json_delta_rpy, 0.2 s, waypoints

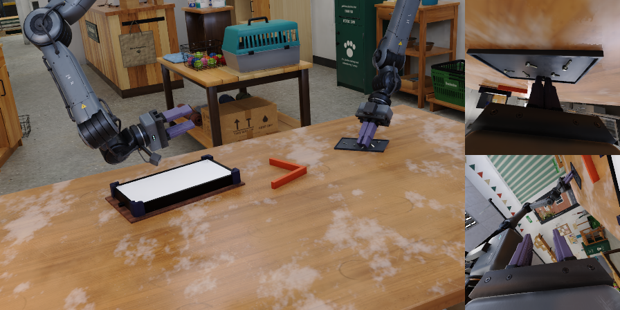R 166 -185 192, -27 95 17, -39 6 -92, 42. L 87 330 21, 46 -55 -70, 76 65 0, 6. Base. Camera 1551 -229 583, -93 10 -35, 14 98 -10

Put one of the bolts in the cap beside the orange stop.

{"right": {"rotation": {"roll": -0.4, "pitch": -0.2, "yaw": -0.1}}, "left": {"position": {"x": -0.2, "y": -2.9, "z": 20.7}, "rotation": {"roll": 0.1, "pitch": 0.0, "yaw": 0.2}, "grip": 0.04}, "base": {"forward": 0.0, "left": 0.2, "turn_left": 0.0}}
